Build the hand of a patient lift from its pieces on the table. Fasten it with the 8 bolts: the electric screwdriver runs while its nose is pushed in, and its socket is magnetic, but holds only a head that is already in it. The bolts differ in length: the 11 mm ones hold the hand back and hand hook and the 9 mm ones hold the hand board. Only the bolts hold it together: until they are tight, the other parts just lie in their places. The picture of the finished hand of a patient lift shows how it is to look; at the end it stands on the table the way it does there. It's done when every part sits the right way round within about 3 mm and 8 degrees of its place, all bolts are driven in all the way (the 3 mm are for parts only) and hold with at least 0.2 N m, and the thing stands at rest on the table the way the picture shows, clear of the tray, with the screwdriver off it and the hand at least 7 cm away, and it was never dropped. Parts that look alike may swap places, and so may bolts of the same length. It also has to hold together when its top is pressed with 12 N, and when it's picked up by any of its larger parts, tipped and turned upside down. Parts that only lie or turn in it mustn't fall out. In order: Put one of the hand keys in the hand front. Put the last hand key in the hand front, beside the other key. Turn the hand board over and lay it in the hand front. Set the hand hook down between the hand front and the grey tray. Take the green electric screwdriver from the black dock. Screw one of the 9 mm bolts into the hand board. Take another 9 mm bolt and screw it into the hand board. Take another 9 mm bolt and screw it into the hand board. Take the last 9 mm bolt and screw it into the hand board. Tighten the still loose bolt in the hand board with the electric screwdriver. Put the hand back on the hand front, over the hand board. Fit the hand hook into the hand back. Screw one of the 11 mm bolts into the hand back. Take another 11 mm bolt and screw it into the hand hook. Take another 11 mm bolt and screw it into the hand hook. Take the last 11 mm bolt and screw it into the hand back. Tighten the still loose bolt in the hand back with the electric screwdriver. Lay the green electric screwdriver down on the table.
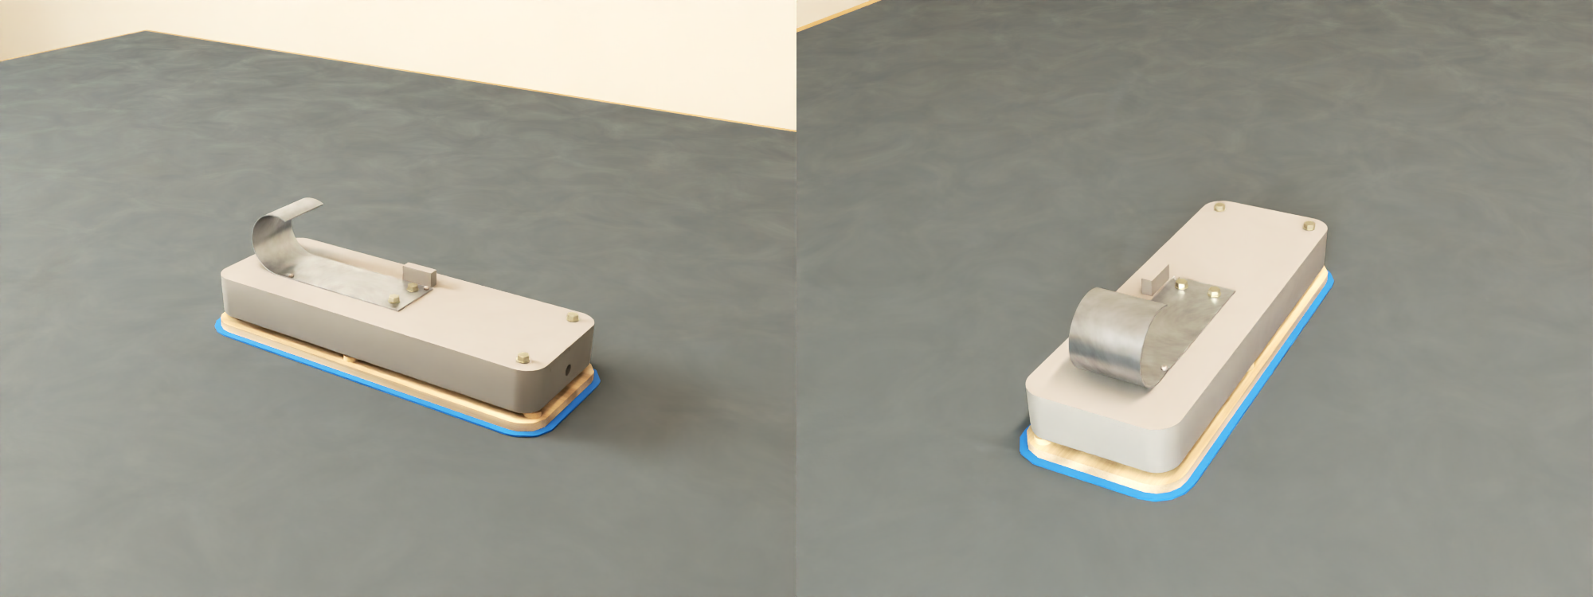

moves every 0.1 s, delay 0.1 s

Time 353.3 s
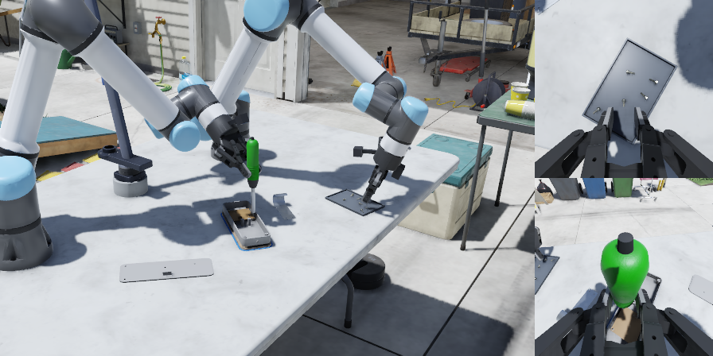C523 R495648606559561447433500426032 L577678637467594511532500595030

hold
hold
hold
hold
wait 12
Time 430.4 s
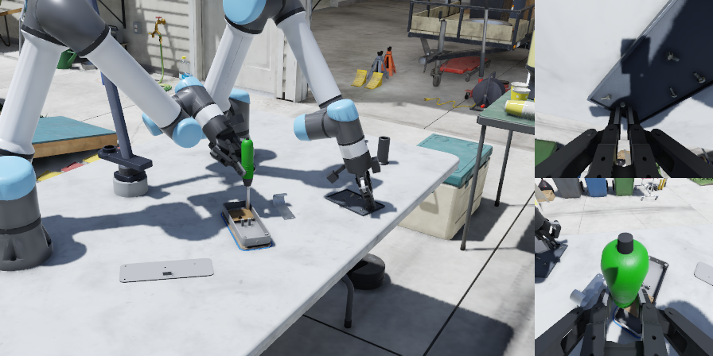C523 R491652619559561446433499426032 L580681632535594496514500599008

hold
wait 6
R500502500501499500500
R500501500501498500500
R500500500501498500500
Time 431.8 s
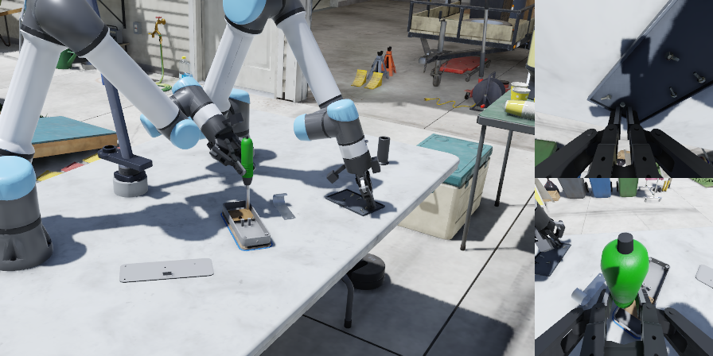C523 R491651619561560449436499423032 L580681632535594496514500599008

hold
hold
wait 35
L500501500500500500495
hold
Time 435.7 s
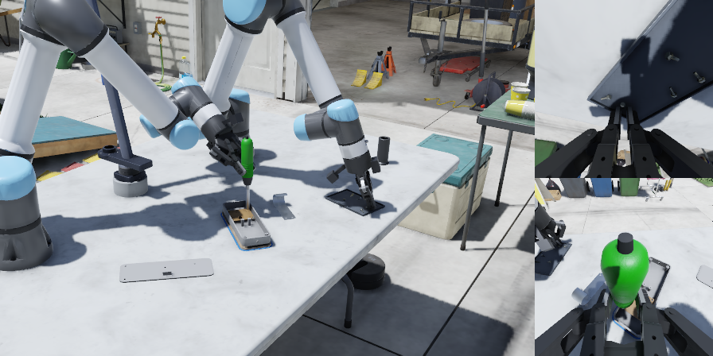C523 R491651619561561449437499423032 L580681632535594496514500599008

R500499500
L500501500
hold
hold
hold
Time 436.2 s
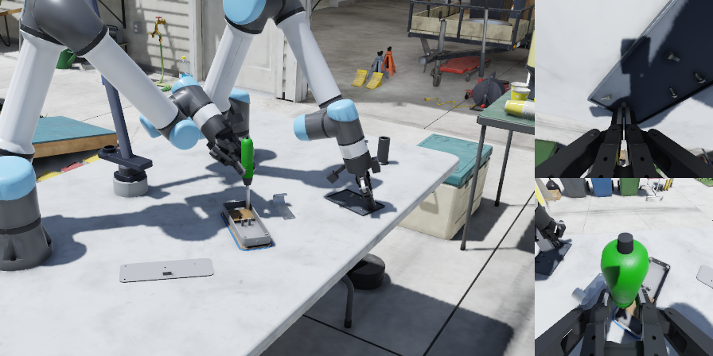C523 R491651619561561450437500423032 L580681632535594496514500599002

R499498500
R499497500
R499495500
R500494500
R500495500
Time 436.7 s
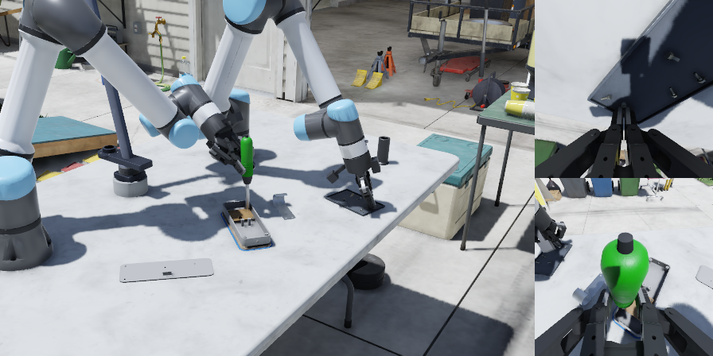C523 R491650619561561450437500423032 L580681632535594496514500599002

R500496500
R500496500
R500497500
hold
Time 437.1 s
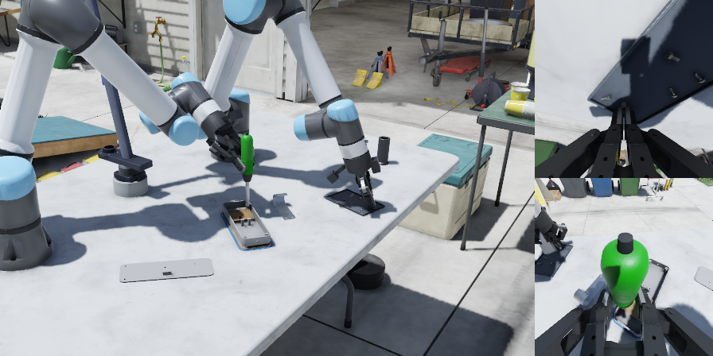C523 R491648619561561450437500423032 L580681632535594496514500599002

hold
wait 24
L500500500
L499496500
L499491500499499501500
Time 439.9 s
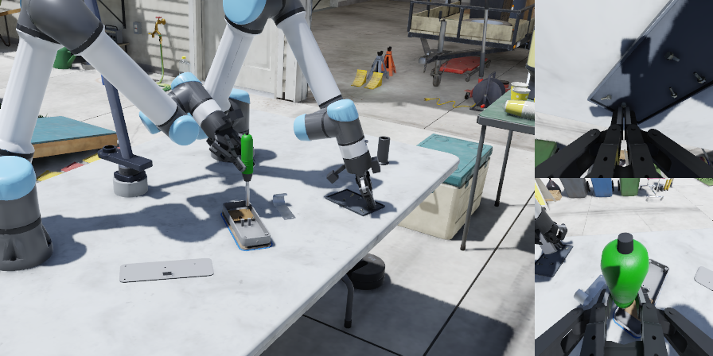C523 R491648619561561450437500423032 L580681632535594496514500599002

L496484499498498503500
L493481499496496505500
L489480499494494508500
L486482499493492511500
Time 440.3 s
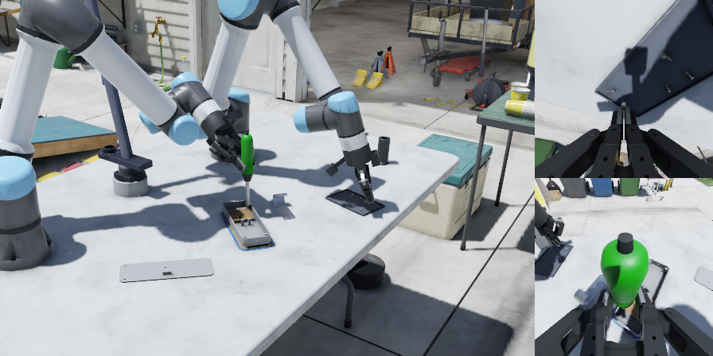C523 R491648618561561450437500423032 L577674631530595493509505599002

L484484499492491512500
L483485499491491513500
L482487498491490514500
L483487498491490514500
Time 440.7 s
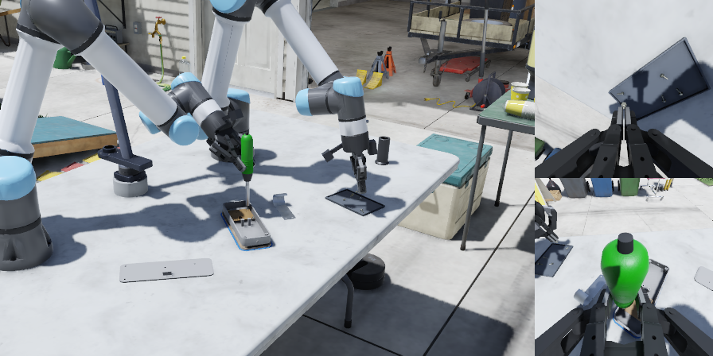C523 R491648618561561450437500423032 L571668631517597485496516599002

L482489498491490514500
L481492498491489514500
L480495498492489514500
L481497499492490514500
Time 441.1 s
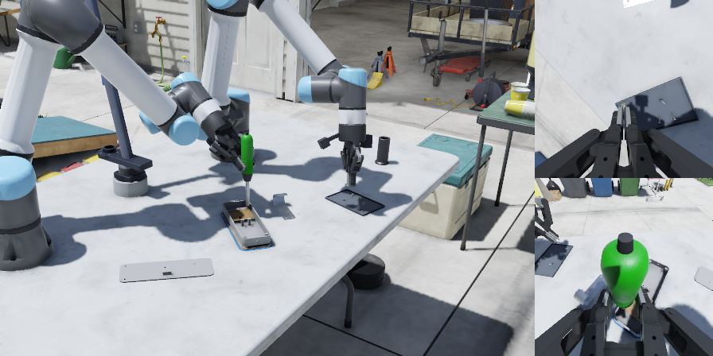C523 R491648619561561450437500423032 L563663630501596473476526593002

L480499499492489515500
L479500499493489515500
L479500498493489514500
L480500498493489514500
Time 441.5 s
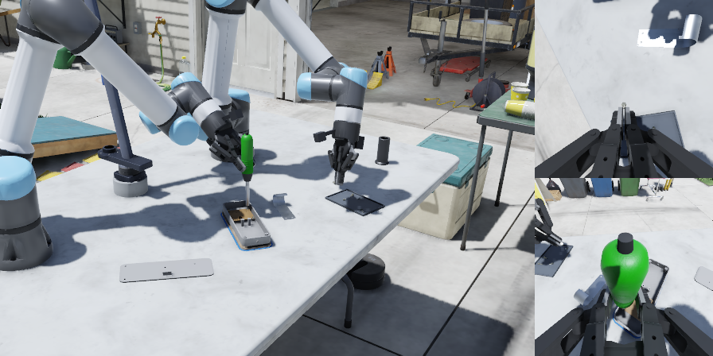C523 R491648618561561450437500423032 L554663629487591462455529584002

L480500499493489515500
L480500499493490515500
L481502499494490514500
L482503498494490514500
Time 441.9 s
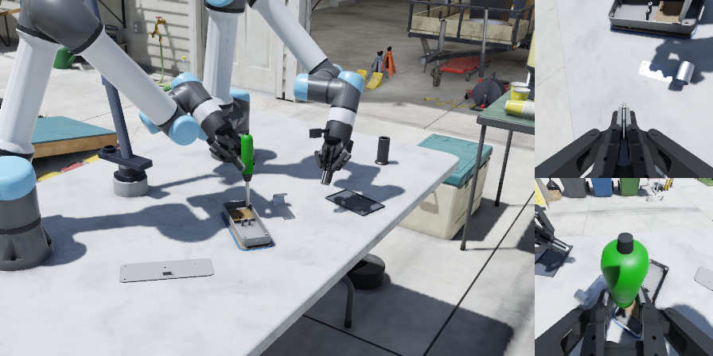C523 R491648618561561450437500423032 L545662628475583450436525572002

L482504498494490515500
L481506499494489515500
L482506499494489515500
L483505498494490514500
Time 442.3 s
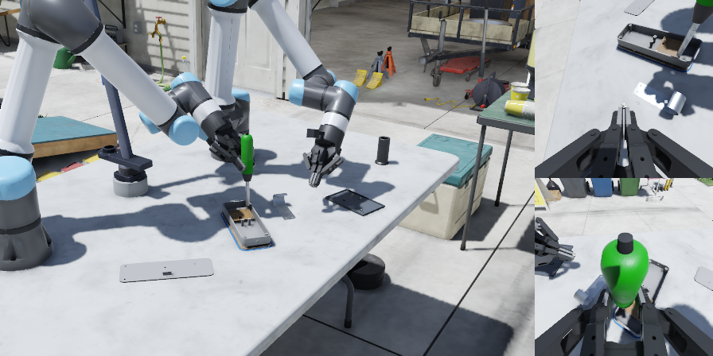C523 R491648619561561450437500423032 L537664628468572438420515559002

L485504498495491513500
L487504499496493511500
L490503500497495508500
L493502500498497505500
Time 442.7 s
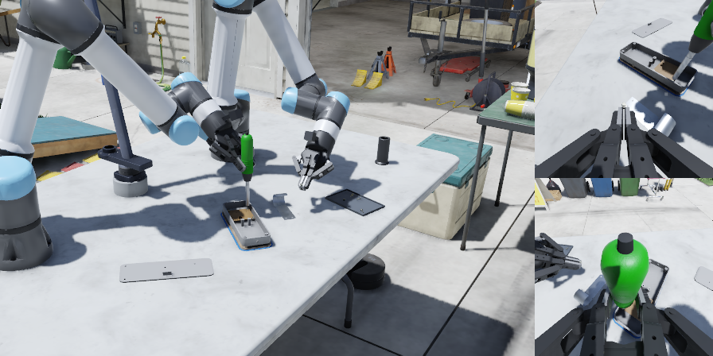C523 R491648619561561450437500423032 L530666627465560428411503546002

hold
L500501500499500501500
L500500500
hold
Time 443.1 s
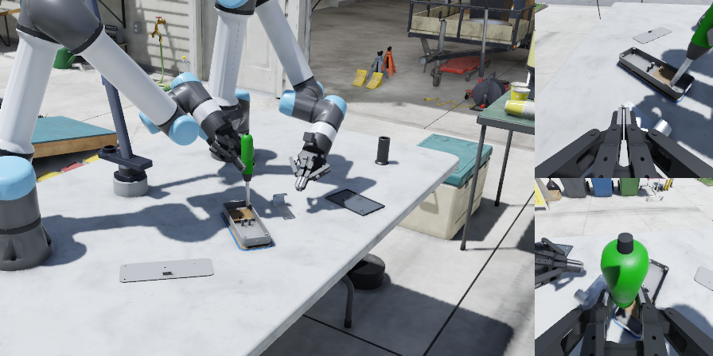C523 R491648619561561450437500423032 L528667627464557426410500544002

hold
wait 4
R500498500
R502495501
R505491501
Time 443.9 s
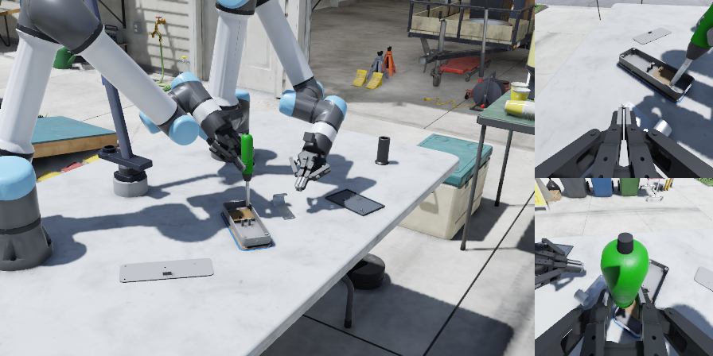C523 R491648619561561450437500423032 L528666627464556426410499544002

R511487502
R518483503500501500500
R526479504
R531476505500501500500
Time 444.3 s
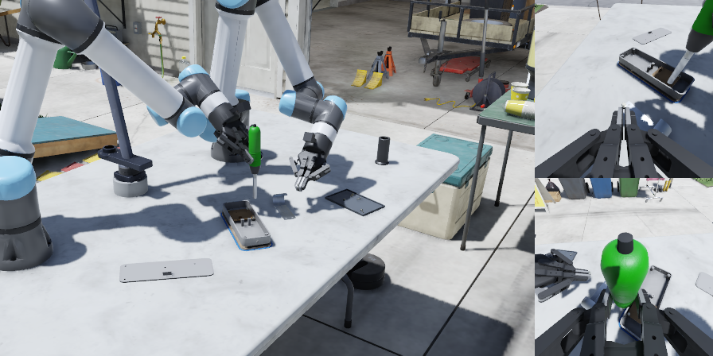C523 R498642620561561449436500423032 L528666627464556426410499544002

R534476506500501500500
R536477506499501499500
R535481506500501499500
R533487506500501499500
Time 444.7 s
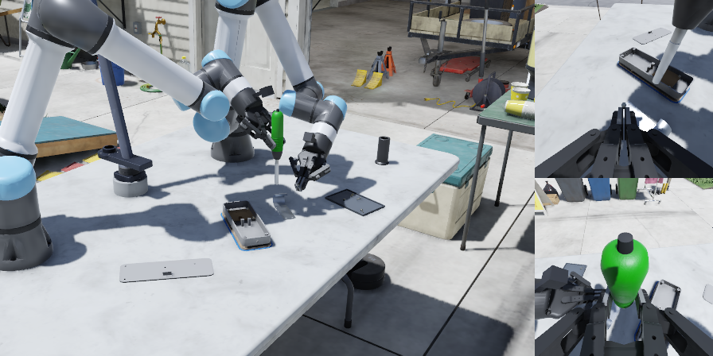C523 R513632622559561447434499425032 L528666627464557426410499544002

R528493505
R521498503
R514502502
R509504501
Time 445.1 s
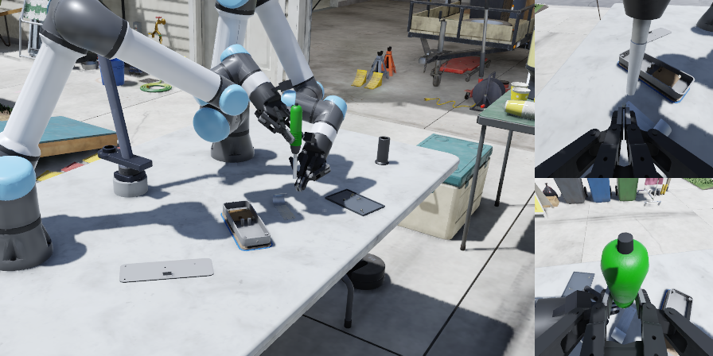C523 R524630624559561446433499426032 L528666627464557426410499544002

R504502501
hold
hold
hold
hold
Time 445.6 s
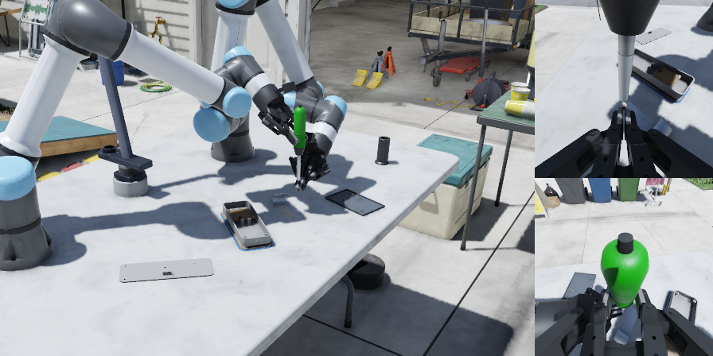C523 R525631624559560447433499425032 L528666627464556426410499544002

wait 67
R500500500
R500501501
R500503501
R500503501
R500504500
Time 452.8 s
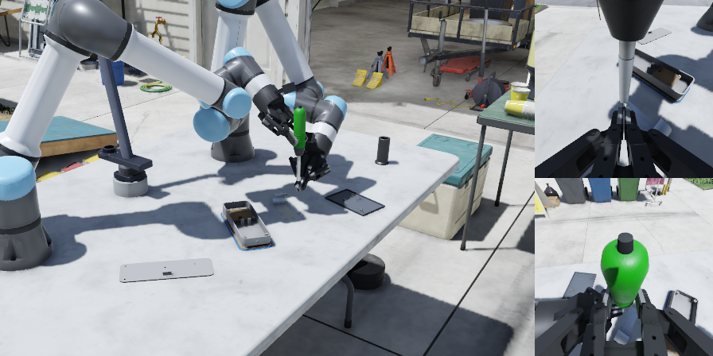C523 R525632624559560447433499425032 L528666627464556426410499544002

R500504500
R500504500
R500503500
R500503500
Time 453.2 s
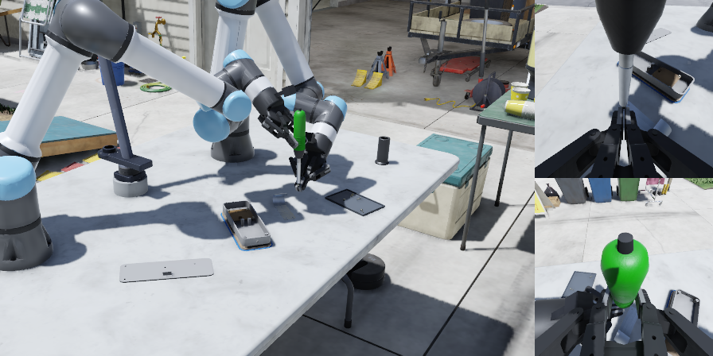C523 R525633624559560447433500425032 L528667627463556426410499544002

R500503500
R499503500 L500498500501499499500
R499503500
hold
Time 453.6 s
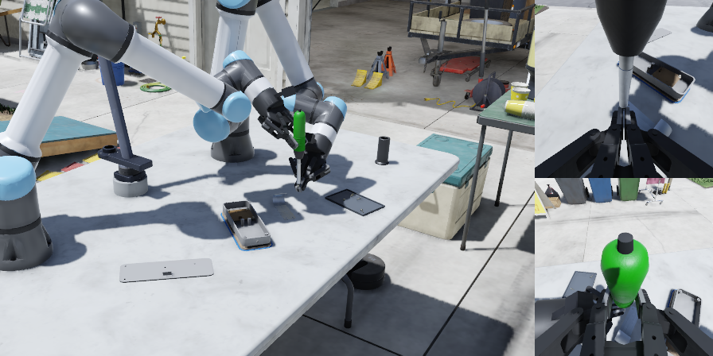C523 R525634625560560447433501425032 L528667627464556426410499543002

hold
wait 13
R501503500
hold
R501502501498498501500
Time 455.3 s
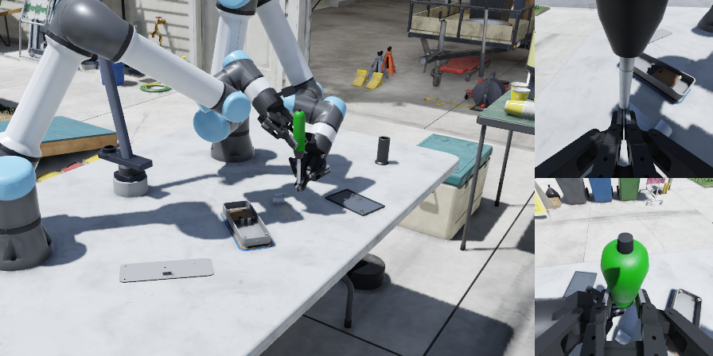C523 R525633625560560448433501425032 L528667627464556425410500543002

R500502501498494501500 L500499500
R500502501499491501500
R500502500499487501500 L500500500
R500499499499484500500 L500500501
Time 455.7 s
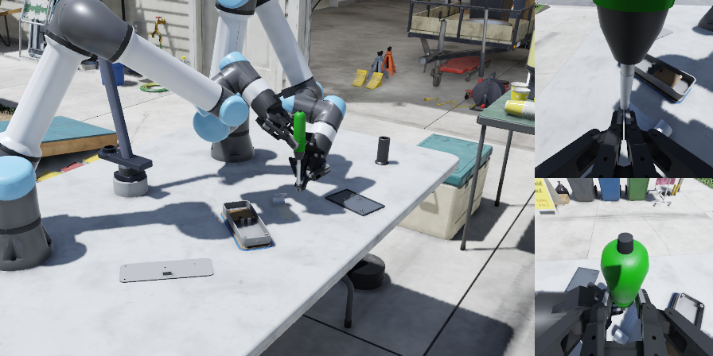C523 R525634625564561453441499419032 L528666626465557426410500543002

R499499499500483500500 L500500501
R500499499500482500500
R500499499500482500500 L500500500
R500500498500482500500
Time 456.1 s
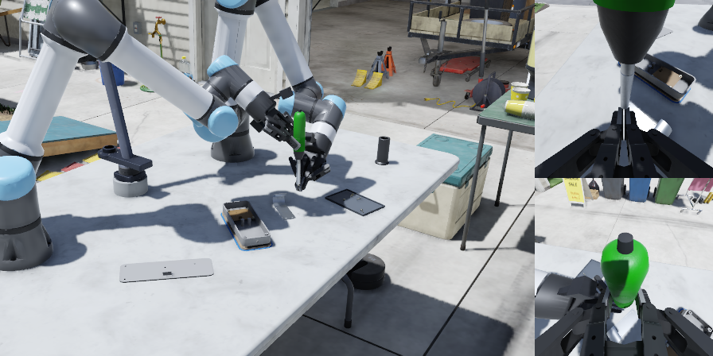C523 R525634625574561471465498406032 L528666627465557426410500543002

R500500499500482500500
R500500499501482500500
R500499499501482500500
R500499498500482500500
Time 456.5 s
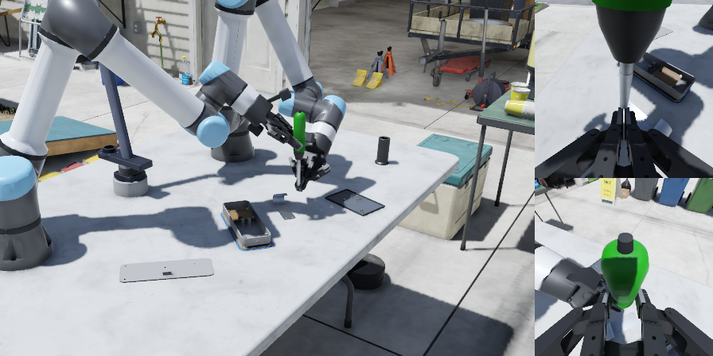C523 R525634624579561495495499400032 L528667627465557426410500543002

R500500498500482500500
R501500499500482500500
R501499499500482500500
R500499498501483500500
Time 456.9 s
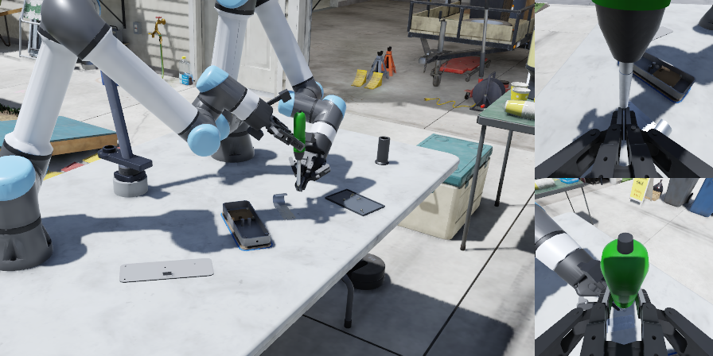C523 R525634624578561513519498402032 L528667627465557426410500543002

R500500499501486501500
R500500499500490501500
R500500500500496500500
R500500500501502500500
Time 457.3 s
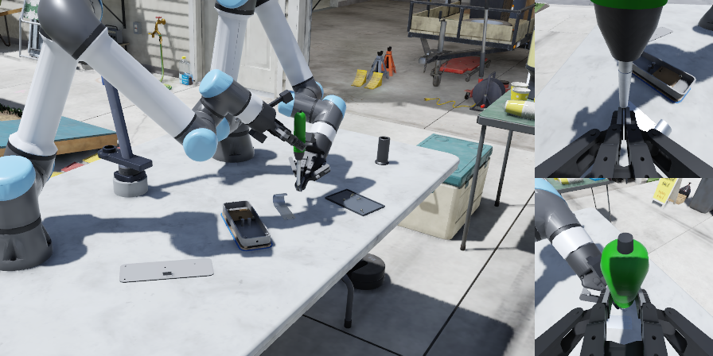C523 R525634623574561527536498407032 L528667627465557426410500543002

R501499500500506500500
R500500501500508499500
R500500501500507499500
R500500500500505499500
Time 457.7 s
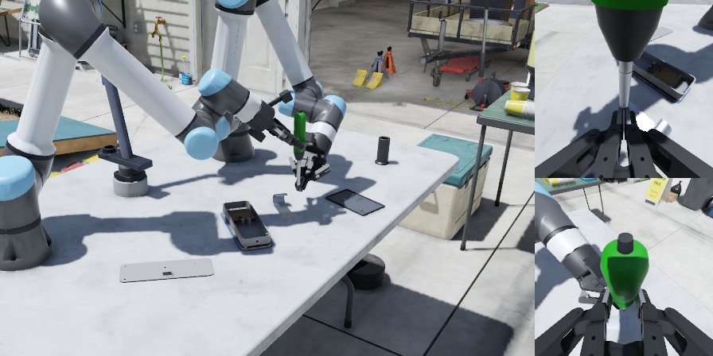C523 R525634623576561521528498404032 L528667627465557426410500543002

R500499500501503500500
hold
hold
R500499500
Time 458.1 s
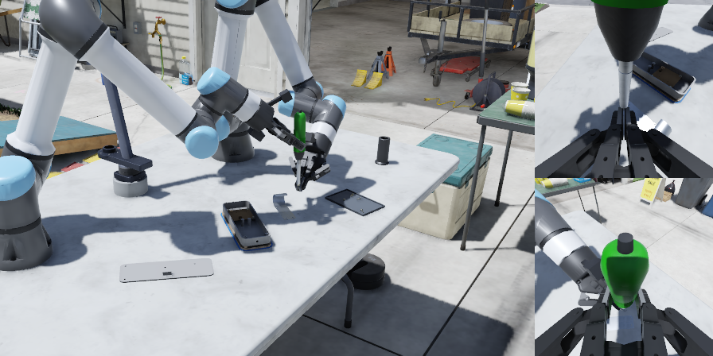C523 R525634623577561519524499403032 L528666627465557426410500543002

hold
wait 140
R500498500
R500497500
R499495500
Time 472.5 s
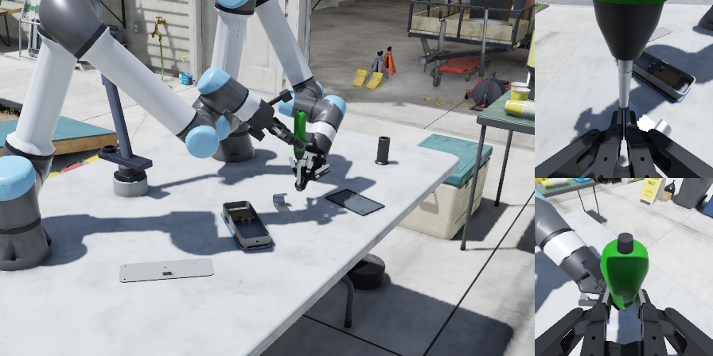C523 R525634623577561519524499403032 L528666627465557426410500543002

R499494499
R499494499
R500495499
R500496499
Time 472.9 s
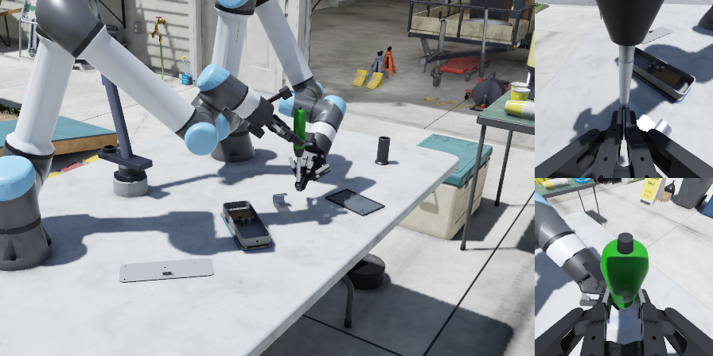C523 R525632623577561519525499403032 L528666627465557426410500543002

hold
R499499500
hold
hold
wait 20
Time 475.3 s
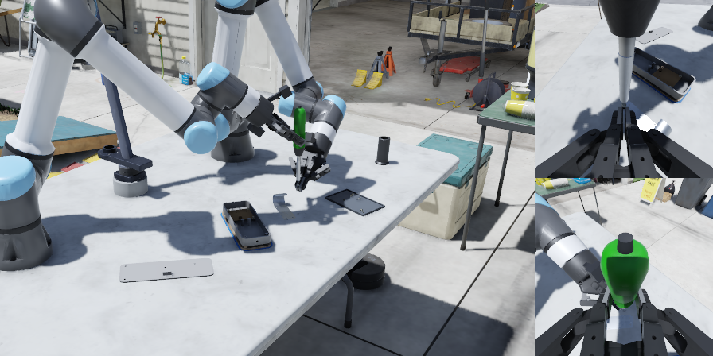C523 R525631623577561519524499403032 L528666627465557426410500543002

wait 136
R500500500
R500501500
R500503501
R500504501
R500504500
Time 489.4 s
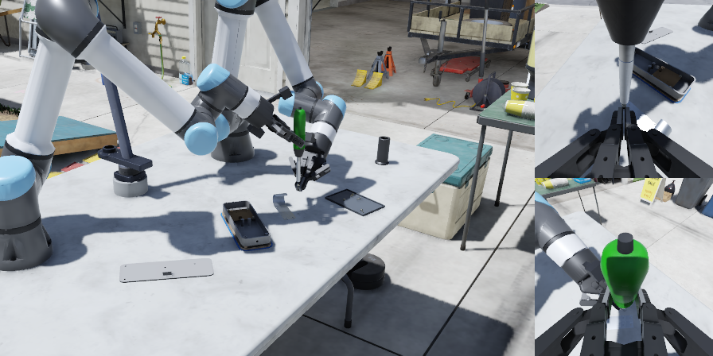C523 R525632623577561519524499403032 L528666627465557426410500543002

R500503500
R500503500
R500502500
R500502500
